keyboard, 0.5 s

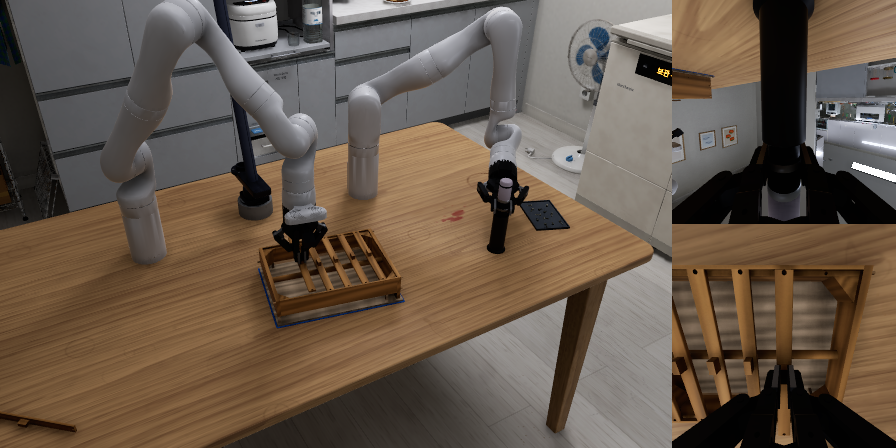R -93 845 1171, -2 100 5, -96 0 -29, 7. L 415 821 1335, -20 17 -96, 98 0 -20, 31. Camera 955, -1 55 84, 100 1 0

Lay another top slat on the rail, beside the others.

R> d1 f7 j1 x7 L> x31
